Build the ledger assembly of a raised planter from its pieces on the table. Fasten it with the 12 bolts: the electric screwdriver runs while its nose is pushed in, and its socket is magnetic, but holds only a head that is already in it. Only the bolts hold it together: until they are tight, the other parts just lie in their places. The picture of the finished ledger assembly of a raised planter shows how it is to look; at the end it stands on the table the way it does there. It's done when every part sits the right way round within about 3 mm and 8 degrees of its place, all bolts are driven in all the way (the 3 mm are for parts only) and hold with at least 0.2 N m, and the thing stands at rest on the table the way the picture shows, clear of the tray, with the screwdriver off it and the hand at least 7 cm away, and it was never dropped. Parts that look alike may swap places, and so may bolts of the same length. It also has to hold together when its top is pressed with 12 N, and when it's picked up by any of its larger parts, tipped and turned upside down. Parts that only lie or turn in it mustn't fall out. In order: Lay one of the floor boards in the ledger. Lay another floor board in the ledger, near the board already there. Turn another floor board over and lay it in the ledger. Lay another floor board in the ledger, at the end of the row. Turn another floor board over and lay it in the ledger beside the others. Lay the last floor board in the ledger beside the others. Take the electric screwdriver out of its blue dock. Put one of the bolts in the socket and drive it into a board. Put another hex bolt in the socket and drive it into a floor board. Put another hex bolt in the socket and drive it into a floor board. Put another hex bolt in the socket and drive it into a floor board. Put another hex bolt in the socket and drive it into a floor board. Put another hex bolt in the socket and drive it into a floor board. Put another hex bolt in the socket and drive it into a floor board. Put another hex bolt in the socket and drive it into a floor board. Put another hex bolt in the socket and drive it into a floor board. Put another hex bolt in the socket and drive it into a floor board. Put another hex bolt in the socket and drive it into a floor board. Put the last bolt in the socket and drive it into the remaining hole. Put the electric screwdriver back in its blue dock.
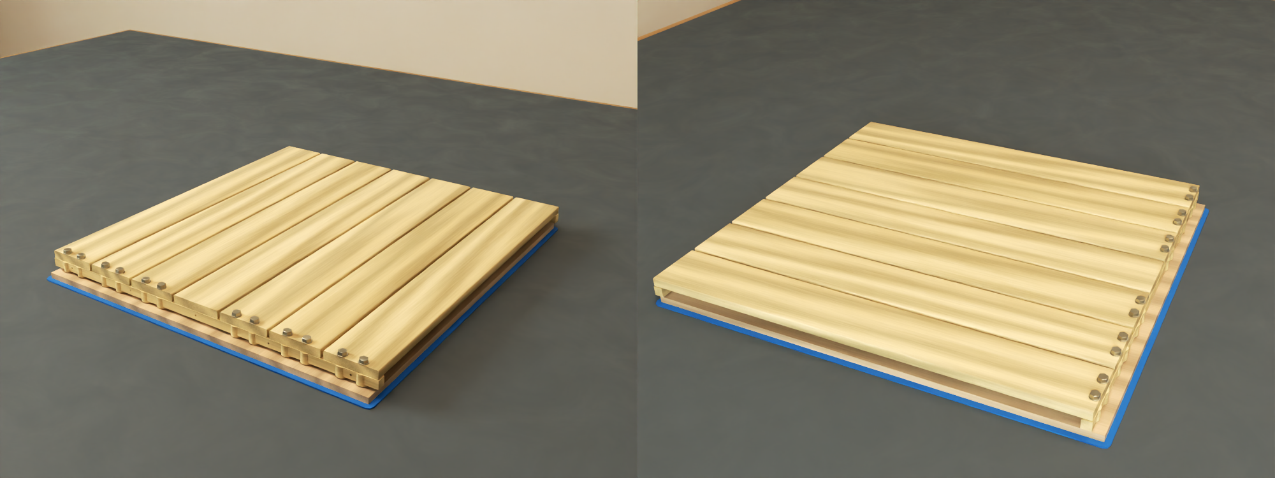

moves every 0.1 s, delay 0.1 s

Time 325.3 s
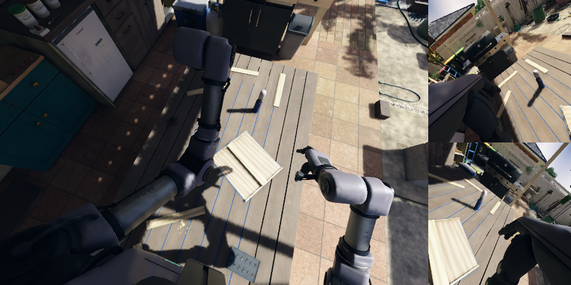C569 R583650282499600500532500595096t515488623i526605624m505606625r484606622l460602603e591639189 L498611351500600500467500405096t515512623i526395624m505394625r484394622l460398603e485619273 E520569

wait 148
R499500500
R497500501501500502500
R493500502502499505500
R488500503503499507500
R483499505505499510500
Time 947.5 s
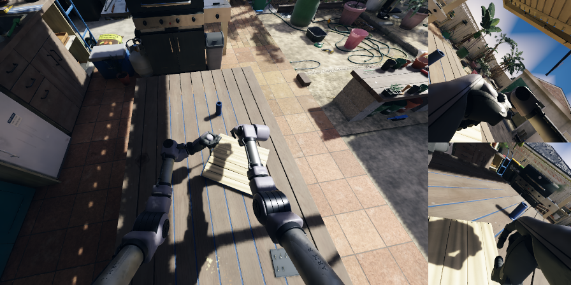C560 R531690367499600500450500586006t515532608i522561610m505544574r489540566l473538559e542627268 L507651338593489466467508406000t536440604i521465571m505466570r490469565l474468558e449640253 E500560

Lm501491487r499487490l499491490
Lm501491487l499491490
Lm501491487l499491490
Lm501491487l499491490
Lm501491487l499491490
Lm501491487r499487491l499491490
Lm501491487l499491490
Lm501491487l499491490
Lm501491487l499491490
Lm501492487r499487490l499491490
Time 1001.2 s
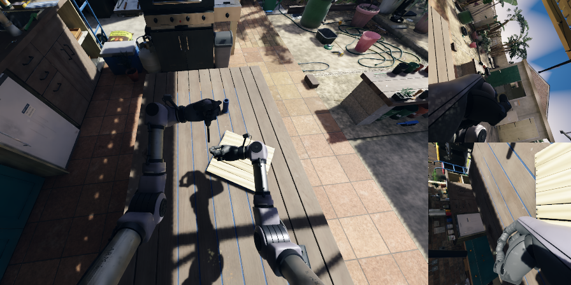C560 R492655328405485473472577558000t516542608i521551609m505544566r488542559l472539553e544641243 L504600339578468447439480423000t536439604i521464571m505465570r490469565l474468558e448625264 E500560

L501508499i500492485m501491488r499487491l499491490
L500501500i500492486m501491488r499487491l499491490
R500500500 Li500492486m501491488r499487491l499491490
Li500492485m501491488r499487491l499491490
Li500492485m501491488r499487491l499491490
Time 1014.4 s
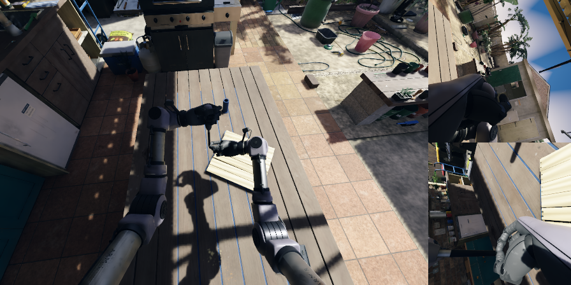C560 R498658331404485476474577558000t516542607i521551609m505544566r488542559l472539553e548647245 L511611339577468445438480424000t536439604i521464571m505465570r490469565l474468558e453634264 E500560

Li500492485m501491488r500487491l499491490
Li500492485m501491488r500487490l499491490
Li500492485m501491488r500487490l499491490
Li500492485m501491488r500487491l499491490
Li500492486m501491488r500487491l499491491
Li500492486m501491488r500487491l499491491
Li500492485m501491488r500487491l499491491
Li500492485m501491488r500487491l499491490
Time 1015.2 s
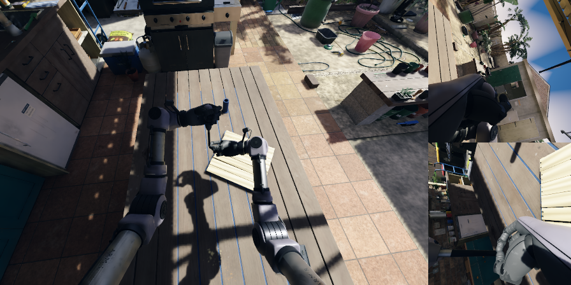C560 R498658331404485476474577558000t516542607i521551609m505544566r488542559l472539553e548647245 L511611339577468445438480424000t536439604i521464571m505465570r490469565l474468558e453634264 E500560

Li500492485m501491488r500487491l499491490
Li500492485m501491488r500487491l499491490
Li500492485m501491488r500487490l499491490
Li500492485m501491488r500487490l499491490
Li500492485m501491488r500487491l499491490
Li500492486m501491488r500487491l499491491
Li500492486m501491488r500487491l499491491
Li500492485m501491488r500487491l499491490
Li500492485m501491488r500487491l499491490
Li500492485m501491488r500487491l499491490
Li500492485m501491488r500487491l499491490
Li500492485m501491488r500487491l499491490
Li500492485m501491488r500487490l499491490
Li500492485m501491488r500487490l499491491
Li500492485m501491488r500487491l499491491
Li500492486m501491488r500487491l499491491
Li500492485m501491488r500487491l499491490
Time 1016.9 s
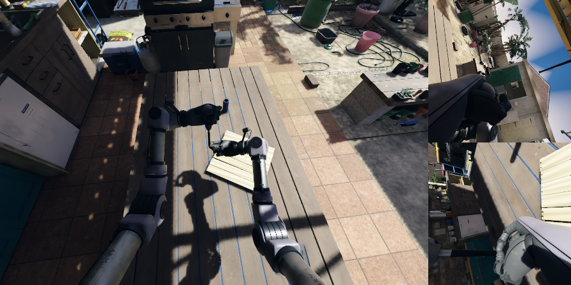C560 R498658331404485476474577558000t516542607i521551609m505544566r488542559l472539553e548647245 L511611339577468445438480424000t536439604i521464571m505465570r490469564l474468558e453634264 E500560

Li500492485m501491488r500487491l499491490
Rt501501500i500497499 Li500492485m501491488r500487491l499491490
R500501500t500501500i500499500 Li500492485m501491488r500487491l499491490
Rt500499500i500501500 Li500492485m501491488r500487491l499491490
Li500492485m501491488r500487490l499491490
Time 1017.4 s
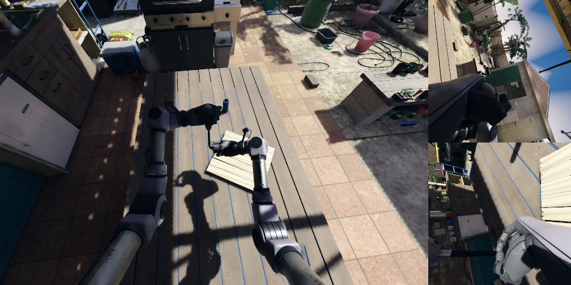C560 R498658331404485476474577558000t516541608i521550609m505544566r488542559l472539553e548647245 L511611339577468445438480424000t536439604i521464571m505465570r490469565l474468558e453634264 E500560

Rt500499500i500502500 Li500492485m501491488r500487490l499491491
Rt500498500i500502500 Li500492486m501491488r500487491l499491491
Rt500495500i500505500 Li500492486m501491488r500487491l499491490
Rt500494500i501506500m500500503r500499503l500499502 Li500492485m501491488r500487491l499491490
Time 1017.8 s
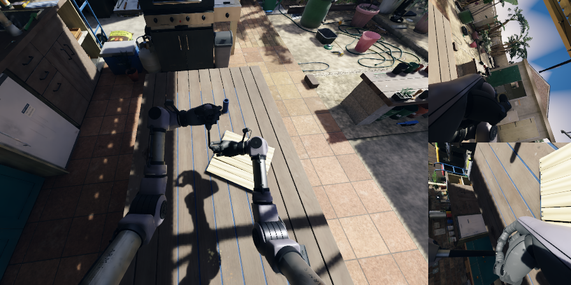C560 R498658331404485476474577558000t516539608i521554609m505544566r488542559l472539553e548647245 L511611339577468445438480424000t536439604i521464571m505465570r490469565l474468558e453634264 E500560

Rm500499505r500499505l500499504 Li500492485m501491488r500487491l499491490
Rm500500506r500499505l500499504 Li500492485m501491488r500487491l499491490
R501500501t500498501i500502501m500500505r500499504l500499504 Li500492485m501491488r500487491l499491490
R505502501t500497501i500503501l500499503 Li500492485m501491488r500487490l499491490
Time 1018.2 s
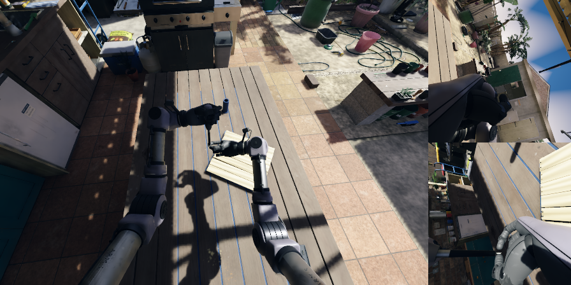C560 R498658331404485476474577558002t516534608i522558609m505543572r489541564l473538557e548647245 L511611339577468445438480424000t536439604i521464571m505465570r490469565l474468558e453634264 E500560

R512505500m500500502 Li500492486m501491488r500487490l499491490
R524508500r500500501 Li500492486m501491488r500487491l499491490
R534511501501499499500 Li500492486m501491488r500487491l499491490
R537511504505497495500 Li500492485m501491488r500487491l499491491
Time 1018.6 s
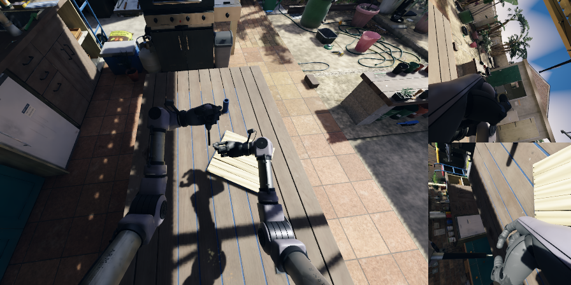C560 R499653331405486474473577558006t516532609i522561610m505543574r489540566l473537559e547640245 L504603339578468447439480423000t536439604i521464571m505465570r490469564l474468558e448626263 E500560

R532511508509494493500 L501504499502500501500i500492485m501491488r500487491l499491490
R521509511511492491500 L501517494506499501500i500492485m501491488r500487491l499491490
R512507511512492490500 L502530489509498501500i500492485m501491488r500487491l499491490
R507507510512492490500 L503539484512497501500i500492485m501491488r500487491l499491490
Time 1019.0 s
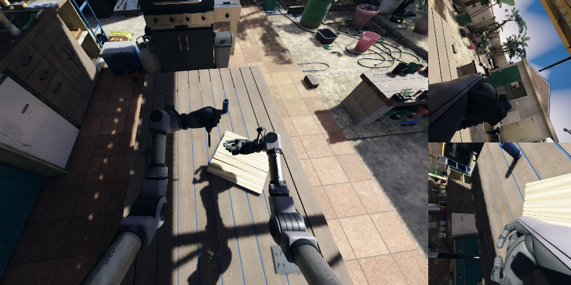C560 R517666334406501466476571566006t516532609i522561610m505543574r489540566l473537559e561645250 L511617337578472444439484422000t536439604i521464571m505465570r490469565l474468558e454635263 E500560

R506507510512492490500 L504545481514496501500i500492486m501491488r500487491l499491491
R505507511513492490500 L504546480514496501500i500492486m501491488r500487491l499491491
R505508510513492490500 L504544482513497501500i500492485m501491488r500487490l499491490
R505508510512492489500 L503543487510498501500i500492485m501491488r500487490l499491490
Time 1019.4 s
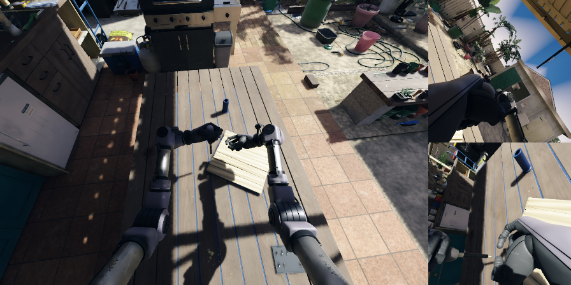C560 R521670338413522457477561576006t516532609i522561610m505543574r489540566l473537559e561639258 L513636329581483444444500417000t536439604i521464571m505465570r490469565l474468558e454642255 E500560

R505507510512492489500 L502539492507499501500i500492485m501491488r500487490l499491490
R504506511513491490500 L501535497i500492486m501491488r500487491l499491490
R504507510513492490500 L500526500502500501500i500492486m501491488r500487491l499491490
R505508510513492490500 L500514501i500492486m501491488r500487491l499491491
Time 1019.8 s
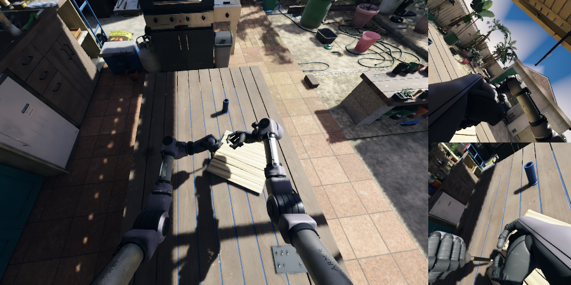C560 R523674343424543452476549584006t516532609i522561610m505543574r489540566l473537559e559634264 L514653325582488444445507417000t536439604i521464571m505465570r490469564l474468558e454643253 E500560

R506508509512492490500 Li500492486m501491488r500487491l499491491
R506507508512492490500 Li500492485m501491488r500487491l499491490
R505506508513492490500 Li500492485m501491488r500487491l499491490
R505508508513492490500 Li500492485m501491488r500487491l499491490
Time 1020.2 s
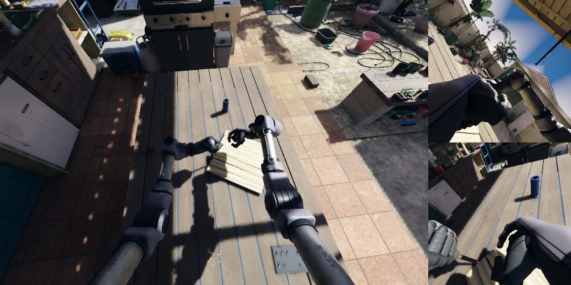C560 R526678347438563454472537589006t516532609i522561610m505543574r489540566l473537559e557630267 L514655326582489444445508417000t536439604i521464571m505465570r489469564l474468558e454642255 E500560

R505508508512492490500 Li500492486m501491488r500487491l499491490
R505508509512492490500 Li500492486m501491488r500487491l499491490
R505508509513492490500 Li500492486m501491488r500487491l499491490
R504508508513492490500 Li500492485m501491488r500487491l499491490
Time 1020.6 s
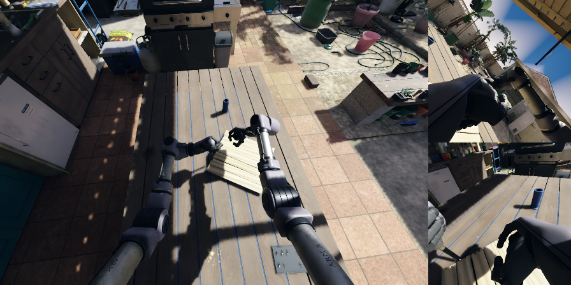C560 R529683351454580461465524590006t516532609i522561610m505543574r489540566l473537559e554628268 L514655326582489444445508417000t536439604i521464571m505465570r489469565l474468558e454642254 E500560

R504508508512492490500 Li500492485m501491488r500487490l499491490
R504508508512492490500 Li500492485m501491488r500487490l499491490
R505508509513492490500 Li500492486m501491488r500487491l499491490
R505510508513492490500 Li500492486m501491488r500487491l499491491
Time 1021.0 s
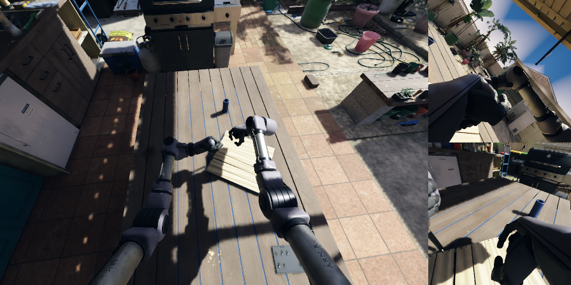C560 R532687355472592473457513589006t516532609i522561610m505543574r489540566l473537559e552629268 L514655326582489444445508417000t536439604i521464571m505465570r490469564l474468558e454642254 E500560

R505510507512492490500 Li500492486m501491488r500487491l499491491
R505510507512492490500 Li500492485m501491488r500487491l499491491
R505510508513492490500 Li500492485m501491488r500487491l499491490
R505509507512492490500 Li500492485m501491488r500487491l499491490
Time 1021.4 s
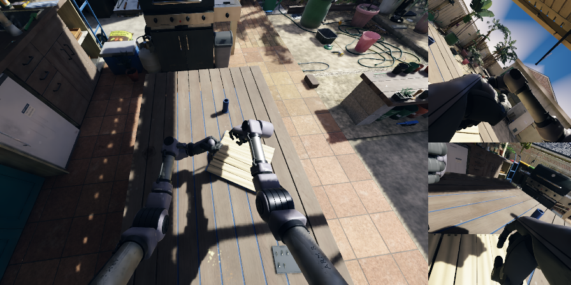C560 R535691359489599488447504585006t516532609i522561610m505543574r489540566l473537559e550630266 L514655326582489444445508417000t536439604i521464571m505465570r489469565l474468558e454642254 E500560

R504507506510493491500 Li500492486m501491488r500487491l499491490
R502504503506496496500 Li500492486m501491488r500487491l499491490
R500501501502499499500 Li500492485m501491488r500487490l499491490
Li500492485m501491488r500487490l499491490
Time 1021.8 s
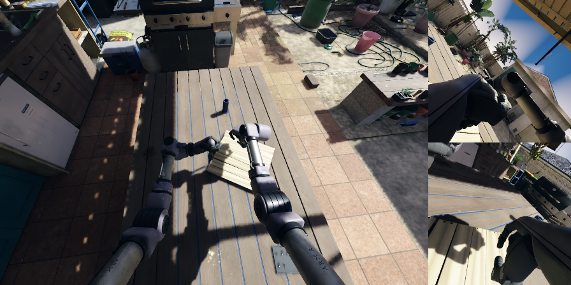C560 R537694361499600500440499580006t516532609i522561610m505543574r489540566l473537559e548632264 L514655326582489444445508417000t536439604i521464571m505465570r489469565l474468558e454642254 E500560

Li500492485m501491488r500487491l499491490
Li500492486m501491488r500487491l499491491
Li500492486m501491488r500487491l499491491
Li500492486m501491488r500487491l499491490
Li500492485m501491488r500487491l499491490
Li500492485m501491488r500487491l499491490
Li500492485m501491488r500487491l499491490
Li500492485m501491488r500487491l499491490
